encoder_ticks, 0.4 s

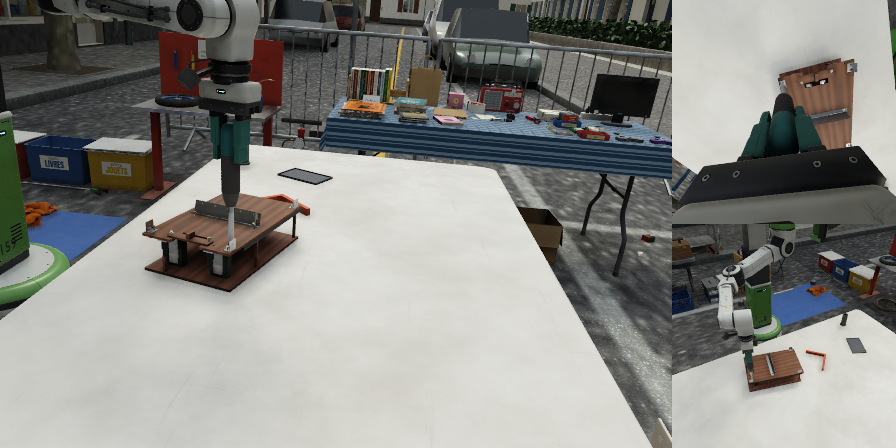R joints 77 79 -88 59 -101 86 90, 768 -422 1020, 0 0 -100, -95 31 0, 32. Torso joints 546. Base. Camera 1051 -1332 1266, -9 93 -36, 99 13 7
2924,2941,1049,2715,900,3025,3067,32,546,0,0,2048

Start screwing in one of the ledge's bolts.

2925,2941,1049,2716,900,3023,3068,0,546,0,0,2048
